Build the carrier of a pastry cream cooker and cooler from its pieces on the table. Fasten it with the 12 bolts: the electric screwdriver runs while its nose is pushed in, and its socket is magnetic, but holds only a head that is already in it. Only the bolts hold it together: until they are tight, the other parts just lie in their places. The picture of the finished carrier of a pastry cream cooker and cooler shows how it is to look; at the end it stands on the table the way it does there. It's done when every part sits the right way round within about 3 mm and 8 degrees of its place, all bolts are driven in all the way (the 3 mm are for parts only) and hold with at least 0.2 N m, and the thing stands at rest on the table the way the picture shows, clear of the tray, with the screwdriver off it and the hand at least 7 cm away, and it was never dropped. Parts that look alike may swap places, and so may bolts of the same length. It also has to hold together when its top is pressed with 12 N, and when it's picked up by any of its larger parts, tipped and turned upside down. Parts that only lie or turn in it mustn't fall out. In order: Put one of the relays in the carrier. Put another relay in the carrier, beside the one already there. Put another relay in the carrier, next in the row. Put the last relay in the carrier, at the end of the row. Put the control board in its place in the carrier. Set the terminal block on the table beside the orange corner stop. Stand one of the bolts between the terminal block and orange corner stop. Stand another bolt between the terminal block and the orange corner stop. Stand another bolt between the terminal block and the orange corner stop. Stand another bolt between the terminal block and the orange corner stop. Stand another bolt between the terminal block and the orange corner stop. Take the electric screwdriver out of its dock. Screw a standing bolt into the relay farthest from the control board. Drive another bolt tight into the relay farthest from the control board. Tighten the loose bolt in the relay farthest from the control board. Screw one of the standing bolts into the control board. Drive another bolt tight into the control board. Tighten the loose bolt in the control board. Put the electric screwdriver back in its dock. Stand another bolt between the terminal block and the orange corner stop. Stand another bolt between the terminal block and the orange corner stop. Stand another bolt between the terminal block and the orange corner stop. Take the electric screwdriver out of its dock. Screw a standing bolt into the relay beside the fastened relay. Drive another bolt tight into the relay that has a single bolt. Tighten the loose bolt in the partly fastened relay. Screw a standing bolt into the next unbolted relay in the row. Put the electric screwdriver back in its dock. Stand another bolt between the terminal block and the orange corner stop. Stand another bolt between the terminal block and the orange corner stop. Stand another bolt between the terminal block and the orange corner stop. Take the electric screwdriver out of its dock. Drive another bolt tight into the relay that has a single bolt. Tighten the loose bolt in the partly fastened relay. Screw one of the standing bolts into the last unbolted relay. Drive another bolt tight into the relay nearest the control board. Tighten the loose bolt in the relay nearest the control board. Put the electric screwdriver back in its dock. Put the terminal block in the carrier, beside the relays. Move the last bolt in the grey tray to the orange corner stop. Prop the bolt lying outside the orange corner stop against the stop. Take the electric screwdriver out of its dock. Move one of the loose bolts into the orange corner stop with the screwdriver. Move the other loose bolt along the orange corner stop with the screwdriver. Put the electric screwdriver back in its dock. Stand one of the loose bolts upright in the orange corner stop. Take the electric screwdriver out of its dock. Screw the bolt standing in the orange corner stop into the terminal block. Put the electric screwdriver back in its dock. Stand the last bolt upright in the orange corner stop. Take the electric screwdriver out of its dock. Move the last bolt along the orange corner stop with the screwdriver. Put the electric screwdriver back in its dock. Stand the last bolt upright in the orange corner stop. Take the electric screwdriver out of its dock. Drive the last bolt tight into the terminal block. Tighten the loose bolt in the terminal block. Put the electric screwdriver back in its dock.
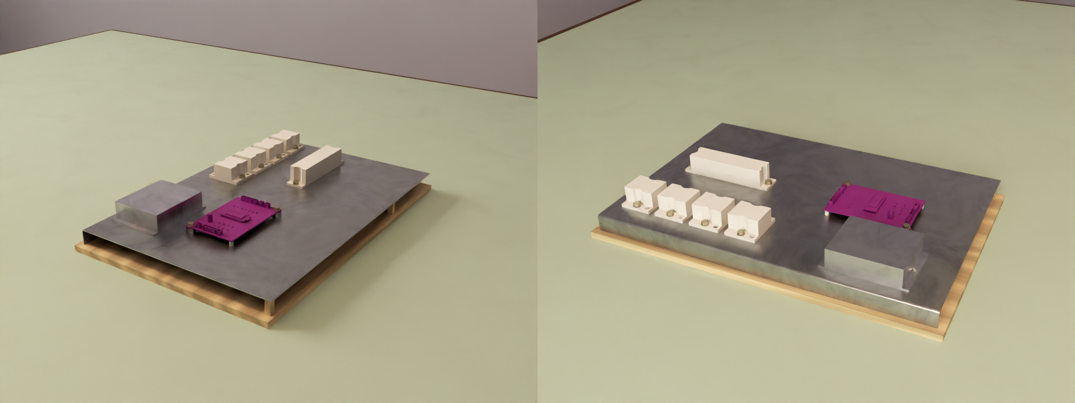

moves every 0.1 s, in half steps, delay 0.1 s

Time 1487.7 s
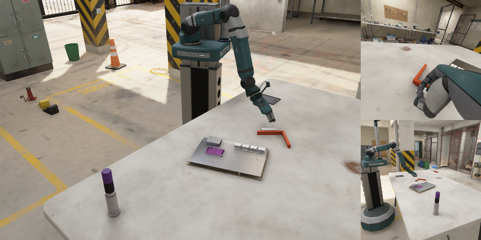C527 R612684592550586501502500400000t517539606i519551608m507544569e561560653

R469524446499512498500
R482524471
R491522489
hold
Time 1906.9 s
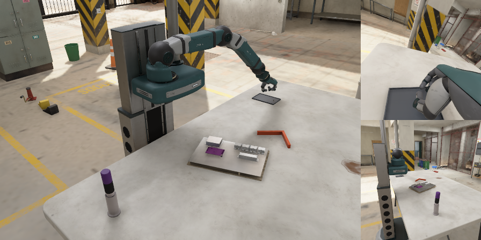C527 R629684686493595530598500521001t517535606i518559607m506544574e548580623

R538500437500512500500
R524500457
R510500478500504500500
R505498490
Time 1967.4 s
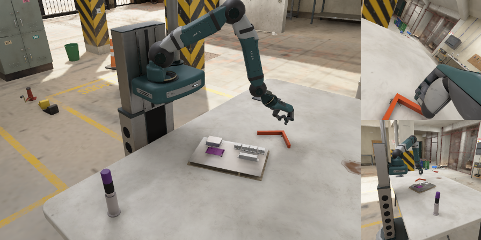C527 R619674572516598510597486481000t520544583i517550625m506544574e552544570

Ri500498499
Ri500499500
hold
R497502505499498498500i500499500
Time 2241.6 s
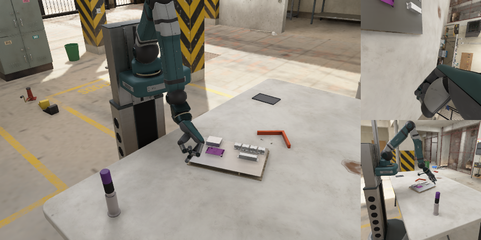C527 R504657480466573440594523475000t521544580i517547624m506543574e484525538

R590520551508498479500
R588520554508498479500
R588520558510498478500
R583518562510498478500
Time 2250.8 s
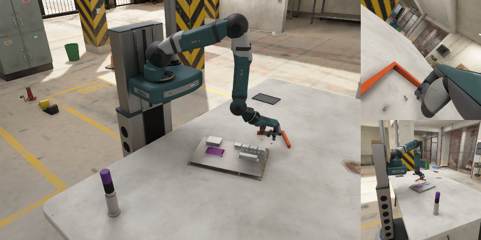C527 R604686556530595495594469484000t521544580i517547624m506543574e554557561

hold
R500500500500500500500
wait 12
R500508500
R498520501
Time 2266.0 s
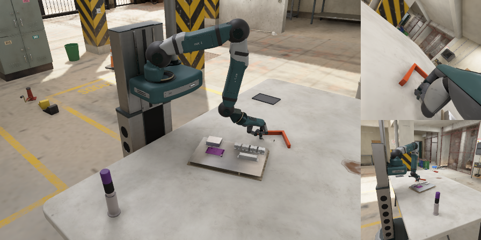C527 R592692570530595498595469493000t521544580i517547624m506543574e557563569

R504498503
R504500503
R506500503
R506500503500500500500
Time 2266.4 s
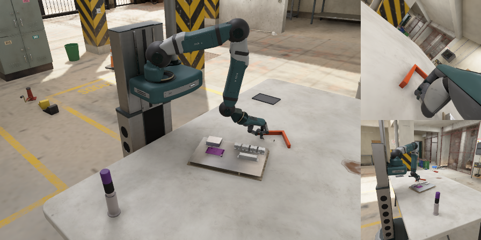C527 R593692571531595498595469493000t521544580i517547624m506543574e557563569

R505500502
R505502502
R505500502
R504498500
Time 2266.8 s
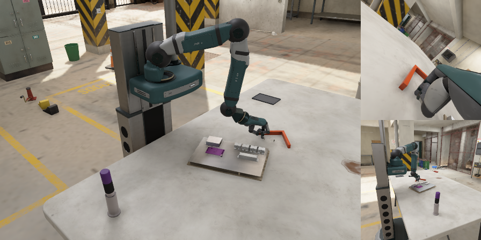C527 R594692571531595498595469494000t521544580i517547624m506543574e557563569

R503492501
R500484500
R500474500
R503468501
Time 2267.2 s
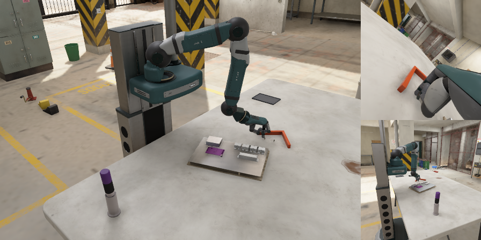C527 R595691571531595498595469494000t521544580i517547624m506543574e557561570

R501478502500500500500
R500492500
R500498500
hold
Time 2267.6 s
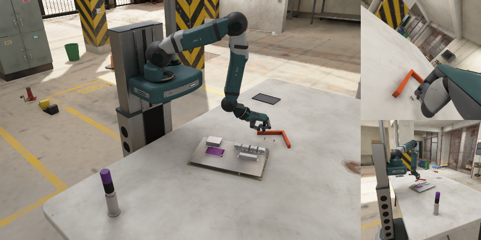C527 R595686571531595498595469494000t521544580i517547624m506543574e555556570

hold
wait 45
R500496500
R499480498
R499464498
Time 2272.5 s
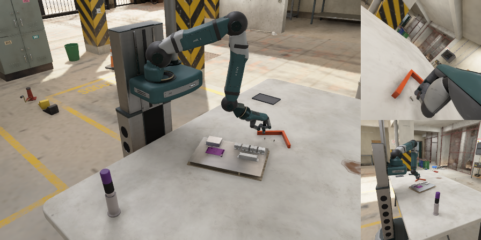C527 R595684571531595498595469494000t521544580i517547624m506543574e554554570

R500456500
R500456500
R500464500
R500474500
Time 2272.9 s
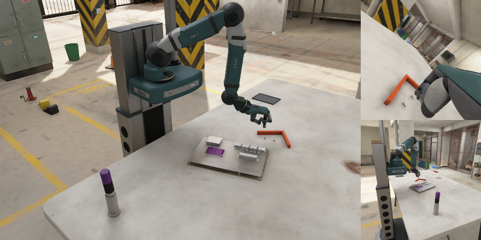C527 R595675571531595498595469494000t521544580i517547624m506543574e550546570

R502486499
R500496500
hold
hold
hold
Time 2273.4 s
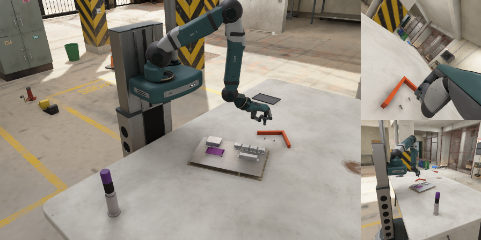C527 R595673571531595498595469494000t521544580i517547624m506543574e549544570

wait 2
Rt500500501i499503501
Rt499499516i498516504
Rt497484537i496537504
Rt495456542i498547501
Rt496449529i500543496
Rt498460510i501528495
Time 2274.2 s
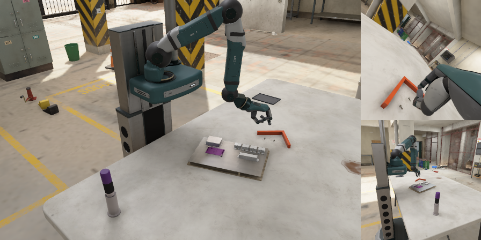C527 R595673571531595498595469494014t518531614i514577629m506543574e549544570

Rt499479499i501513497
Rt499491498i500507498
hold
hold
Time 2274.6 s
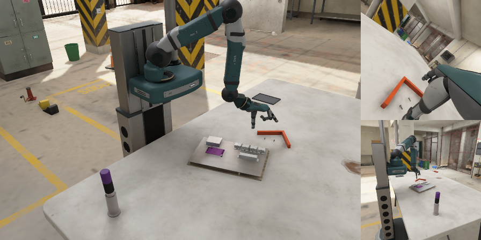C527 R595673571531595498595469494068t515490624i515604624m506543574e549544570

hold
Rt500504501i500498501
Rt500515501i500489502
Rt500516500
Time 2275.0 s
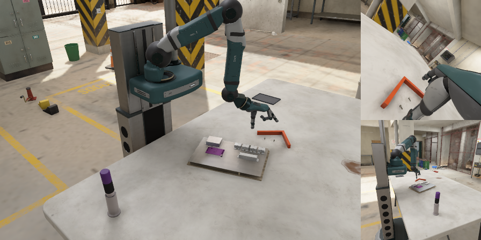C527 R595673571531595498595469494069t515490624i515604624m506543574e549544570

Rt500513497i500487498
Rt500509491i500490493
Rt501512484i500489488
Ri501489484
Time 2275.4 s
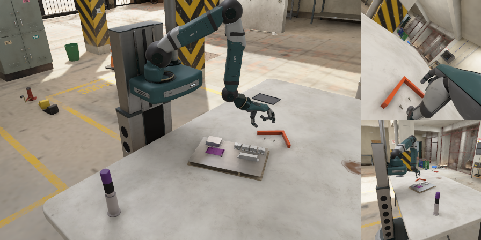C527 R595673571531595498595469494042t515508619i515586622m506543574e549544570

Rt501511490i501490488
Rt501511496i501490494
Rt501512498i501490498
Rt501510499i501488500
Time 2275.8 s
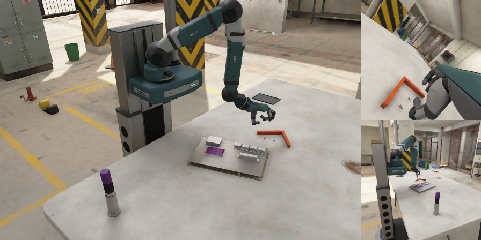C527 R595673571531595498595469494022t517522607i516573608m506543574e549544570

Ri502488500
Ri501495500
Rt500504500i500495500
Rt500504500i500499499
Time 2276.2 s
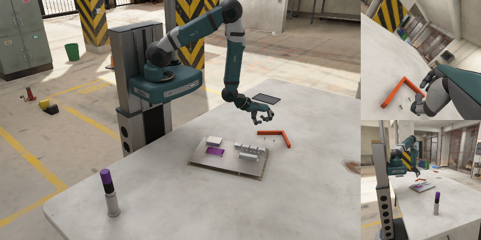C527 R595673571531595498595469494007t517531606i518562608m506543574e549544570

Rt500499499i501493498m500500499
Rt501506496i503487494m500500497
Rt502513492i504483490
Rt502514493i502487492m500500497
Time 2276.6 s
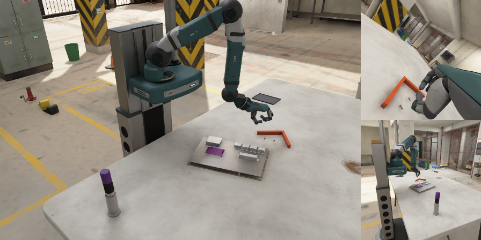C527 R595673571531595498595469494000t518534604i520553605m506543572e549544570

Rt499498502i498509505m500500502
Rt499497503i498509505
hold
Rt500498503
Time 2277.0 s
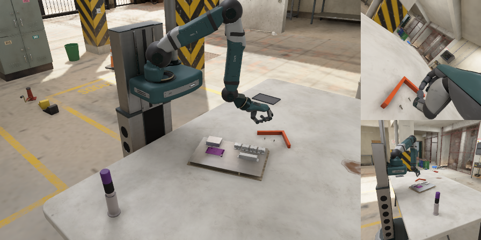C527 R595673571531595498595469494000t518536605i518558607m506543574e549544570

Rt500499501
Rt500499501
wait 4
R501504497501502502500
R508516489508508507500
R515528481518518513500
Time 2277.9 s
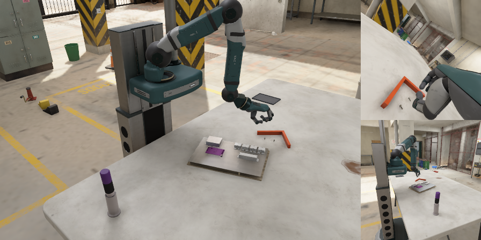C527 R595674571530595498595470493002t518535606i518559608m506543574e549544570

R522540474527528520500
R525548471530532522500
R523544471529532521500
R518536474523530517500
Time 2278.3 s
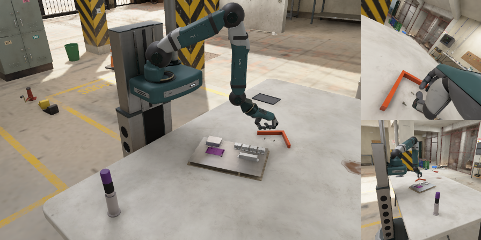C527 R599682567518598512595486471002t518535606i518559608m506543574e551548566

R515530481516520512500
R508524486508512507500
R502512492504506503500
hold
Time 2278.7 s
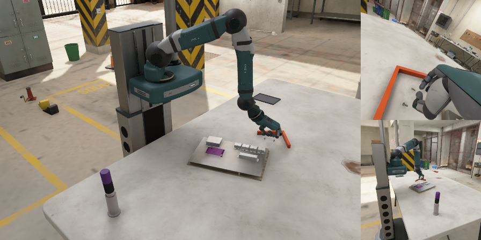C527 R602690563511597522589500455002t518535606i518559608m506543574e553553563

R499500498500500500500
hold
R502500499
hold
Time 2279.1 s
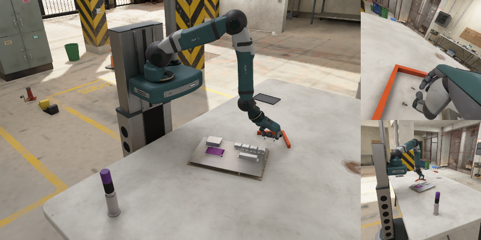C527 R602690563511597523589500454002t518535606i518559608m506543574e553553563

hold
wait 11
R509504504500498500500
R521508509500496500500
R521514509
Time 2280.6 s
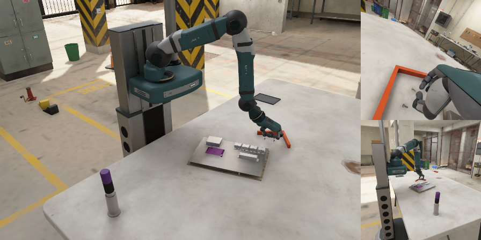C527 R604690563511597523589500455002t518535606i518559608m506543574e553554563

R516518505500498500500
R507518501
R503518501
R500518500
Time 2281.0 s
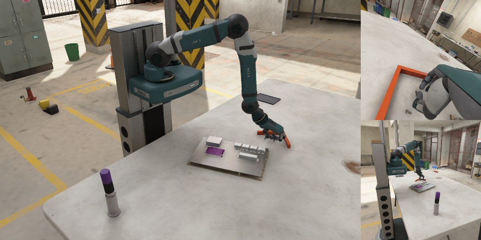C527 R607695564511597523590500456002t518535606i518559608m506543574e555558564

R500514500
R500508500
hold
hold
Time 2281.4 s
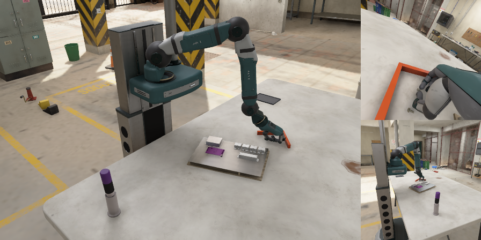C527 R607697564511597523590500456001t518535606i518559608m506543574e556560564

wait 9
Rt500500501
hold
hold
R500502500
hold
hold
hold
hold
hold
Rt500504500i501495500
hold
R501502497i501495500
Rt500502500i500495500
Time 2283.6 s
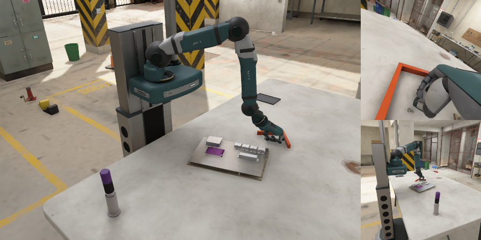C527 R607697564511597522590500456000t518538606i519554608m506543574e556560564

hold
Rt500503500
Rt500500499i500499499
R500500500i500498499m500500498
